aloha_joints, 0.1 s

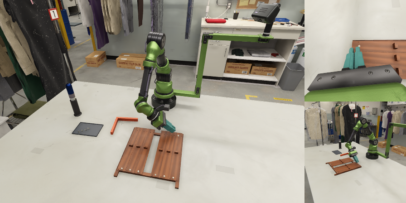R joints 2 30 -7 124 34 72 7, 301 102 51, -15 70 -70, 98 22 0, 6. Camera 987 174 691, -80 -21 -56, -24 97 -2
[0.037, 0.525, -0.125, 2.170, 0.594, 1.257, 0.115, 0.06]

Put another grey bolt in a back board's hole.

[0.209, 0.644, -0.058, 2.164, 0.562, 1.462, -0.129, 0.00]
